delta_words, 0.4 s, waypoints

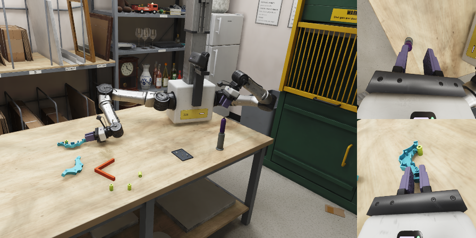R -479 787 1489, -94 23 -25, -25 0 97, 15. L 305 547 1556, -41 91 -7, -20 -1 98, 36. Base. Camera 834, 3 39 92, 100 -7 0

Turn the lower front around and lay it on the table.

R left 2 up 1 near 4 ccw 1 close 15 L right 0 tipaway 0
